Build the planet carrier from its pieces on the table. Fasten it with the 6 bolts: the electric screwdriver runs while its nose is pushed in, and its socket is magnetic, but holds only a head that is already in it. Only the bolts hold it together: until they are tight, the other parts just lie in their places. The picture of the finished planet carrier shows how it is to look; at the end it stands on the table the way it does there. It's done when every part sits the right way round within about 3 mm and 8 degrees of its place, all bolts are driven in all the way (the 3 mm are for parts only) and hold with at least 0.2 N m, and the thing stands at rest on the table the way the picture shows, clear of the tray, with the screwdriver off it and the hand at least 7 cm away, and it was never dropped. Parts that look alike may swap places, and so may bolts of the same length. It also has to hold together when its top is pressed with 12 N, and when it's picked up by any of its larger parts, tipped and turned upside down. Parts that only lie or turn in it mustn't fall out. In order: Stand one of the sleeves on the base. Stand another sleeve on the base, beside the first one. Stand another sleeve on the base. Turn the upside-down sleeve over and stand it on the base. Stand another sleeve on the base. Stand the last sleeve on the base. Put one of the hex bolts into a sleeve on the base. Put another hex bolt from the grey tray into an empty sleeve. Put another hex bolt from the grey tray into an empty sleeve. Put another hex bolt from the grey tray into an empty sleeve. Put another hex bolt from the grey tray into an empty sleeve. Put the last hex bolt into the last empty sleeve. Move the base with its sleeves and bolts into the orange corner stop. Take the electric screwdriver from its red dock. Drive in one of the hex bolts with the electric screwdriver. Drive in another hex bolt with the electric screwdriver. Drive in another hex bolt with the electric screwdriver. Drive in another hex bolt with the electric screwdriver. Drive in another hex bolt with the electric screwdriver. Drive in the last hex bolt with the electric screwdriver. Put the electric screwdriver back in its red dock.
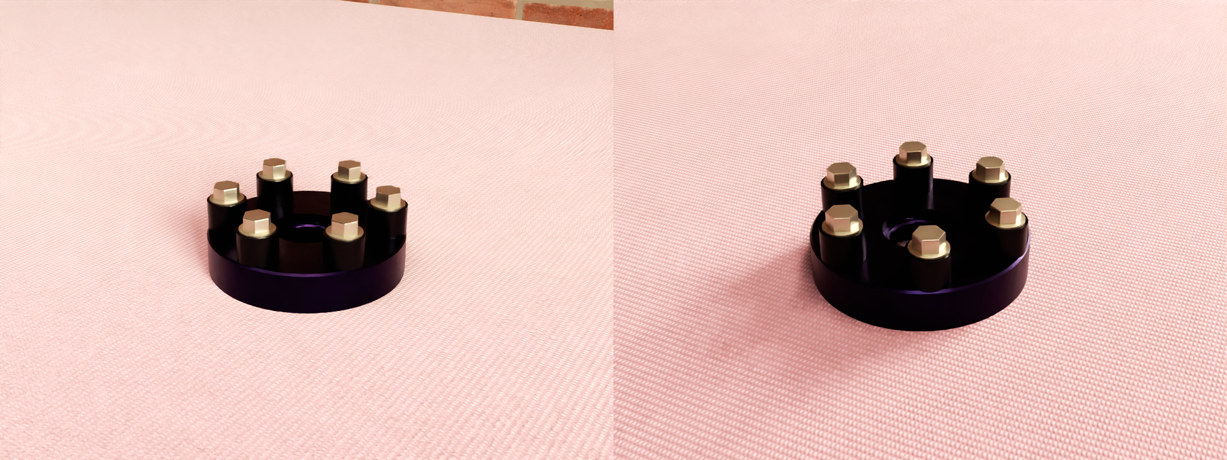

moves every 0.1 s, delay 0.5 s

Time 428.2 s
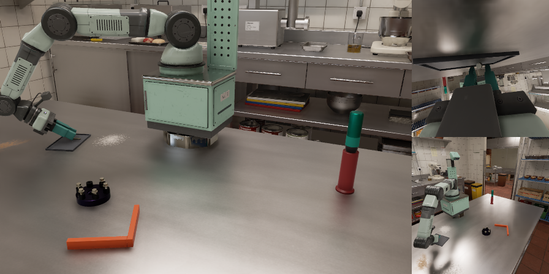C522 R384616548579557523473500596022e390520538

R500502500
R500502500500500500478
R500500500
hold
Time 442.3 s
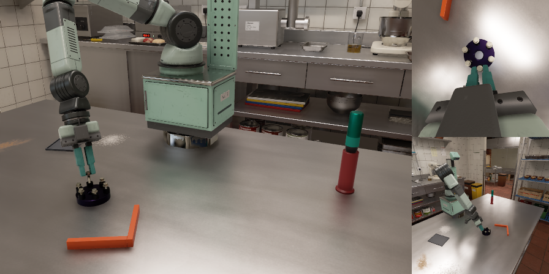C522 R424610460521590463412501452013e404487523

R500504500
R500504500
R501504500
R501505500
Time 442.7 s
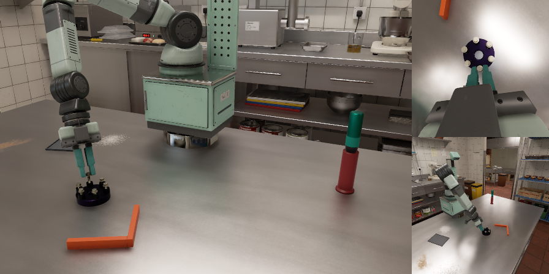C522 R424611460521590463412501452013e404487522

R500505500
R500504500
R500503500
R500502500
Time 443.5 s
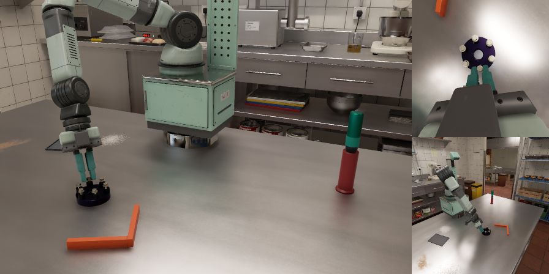C522 R424614459521590463412501452013e403490521

hold
hold
hold
R500498501
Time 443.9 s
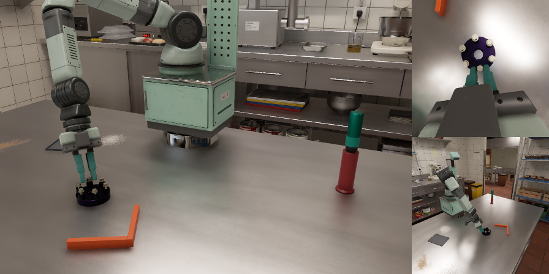C522 R424614460521590463412501452024e403490521

R500495501
R499494501
R499494501
R499494501
R499494501
R499494501
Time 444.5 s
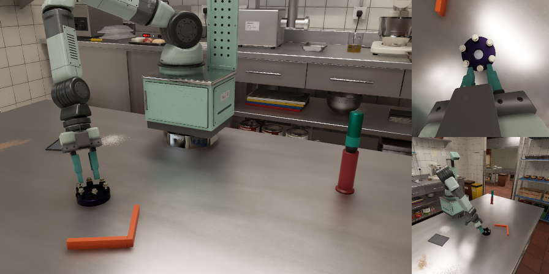C522 R424614460521590463412501452030e403490521

R499494501
R500495501
hold
hold
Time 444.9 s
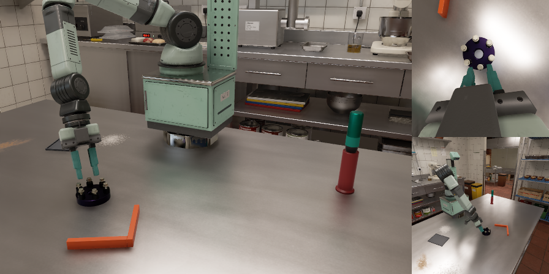C522 R423611460521590463412501452030e404488522

hold
hold
hold
hold
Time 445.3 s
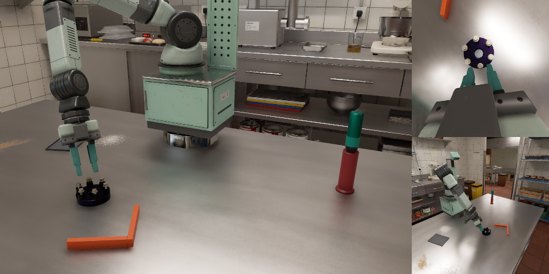C522 R423609461521590463412501452030e404486524

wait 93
R500498500502501501500
R500495498505503503500
R503494494509504505500
R506496489513506506500
R509500485516508507540
R510502481517509508540
R509504482517508507540
R506506487515508506540
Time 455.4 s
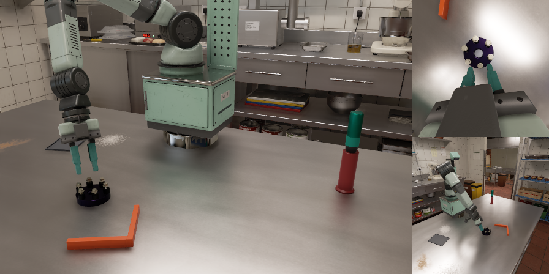C522 R423608460518593467411501455030e407483521

R504507493512506505539
hold
hold
R500500500500500500500
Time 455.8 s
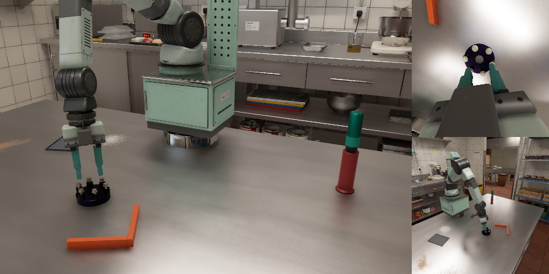C522 R427608454506599487406501465047e426477501

hold
hold
hold
hold
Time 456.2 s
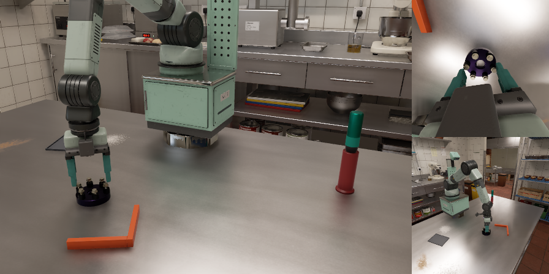C522 R428610451500600500404500471070e438480490

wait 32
R500504500
R500509500
R500514500
R500516501
R500514501
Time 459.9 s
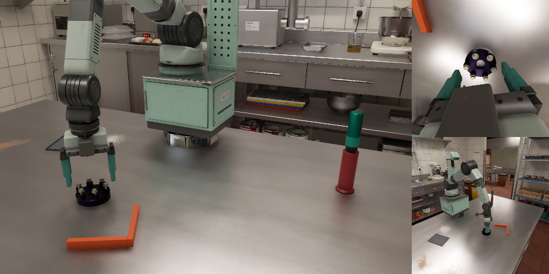C522 R428610451500600500404500471093e438480490

R500512501
R499509500
R500507500
R500505499
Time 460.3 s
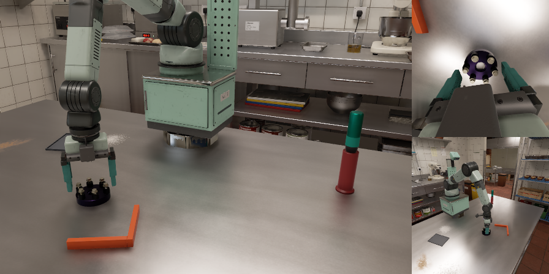C522 R428614451500600500404500471093e437483489

R500504499
hold
R500501500
R500501500500500500460
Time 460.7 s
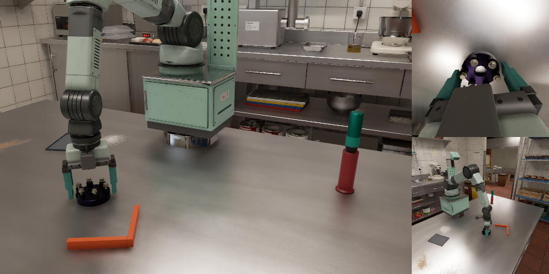C522 R428619451500600500404500471093e437487487

R500501500500500500460
R500500500500500500460
R500500500500500500490
R500500500500500500490
R500500500500500500490
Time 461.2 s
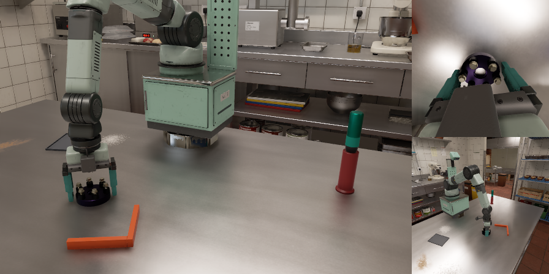C522 R428620451500600500404500471093e437488486

hold
hold
hold
hold
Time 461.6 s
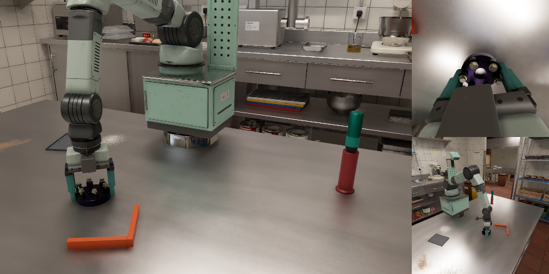C522 R428620451500600500404500471083e437489486

hold
hold
hold
hold
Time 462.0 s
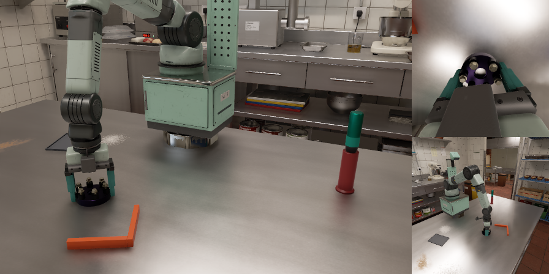C522 R428620451500600500404500471083e437489486

hold
hold
hold
hold
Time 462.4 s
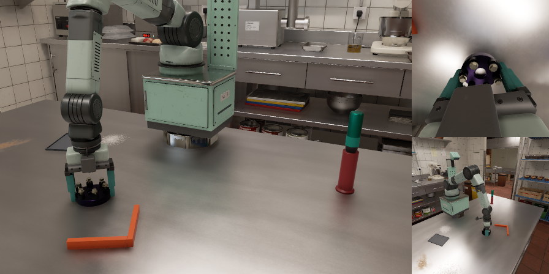C522 R428620451500600500404500471083e437489486

hold
hold
hold
hold
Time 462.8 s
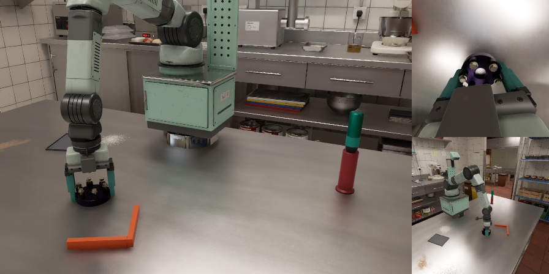C522 R428620451500600500404500471083e437489486

hold
hold
hold
hold
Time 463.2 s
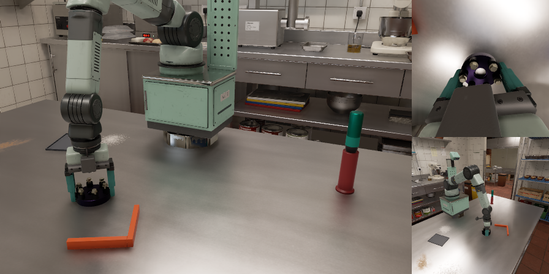C522 R428620451500600500404500471083e437489486

hold
hold
hold
hold
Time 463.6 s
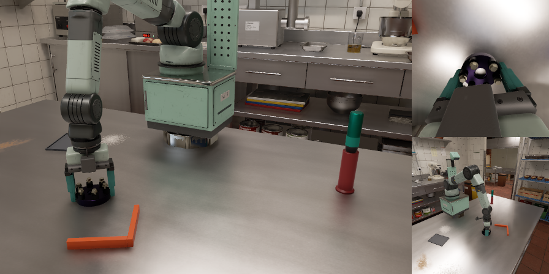C522 R428620451500600500404500471083e437489486

hold
hold
hold
hold
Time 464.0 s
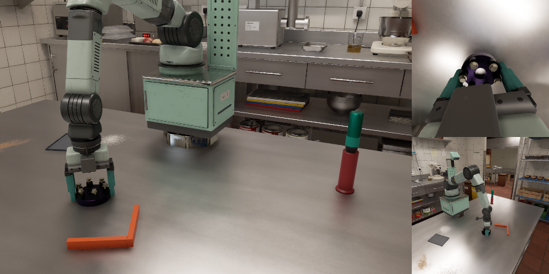C522 R428620451500600500404500471083e437489486

hold
hold
hold
hold
hold
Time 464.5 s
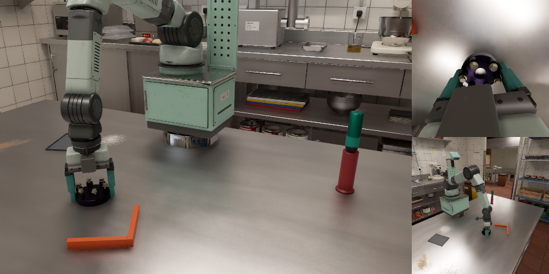C522 R428620451500600500404500471083e437489486

hold
hold
hold
hold
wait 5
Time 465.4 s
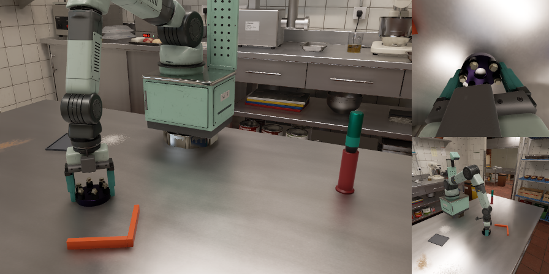C522 R428620451500600500404500471083e437489486

R500499500
R500494499
R500489496500501500500
R500486489
R500486483500501500500
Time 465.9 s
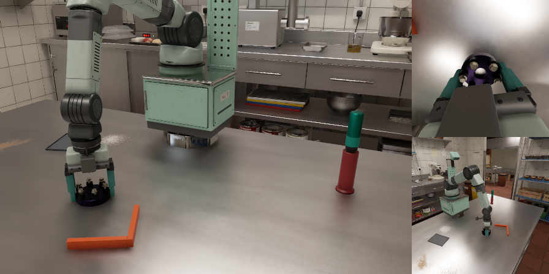C522 R428620451500600500404500471083e437489486

R501490482
R501493481
R501496482
R500496481499501500500
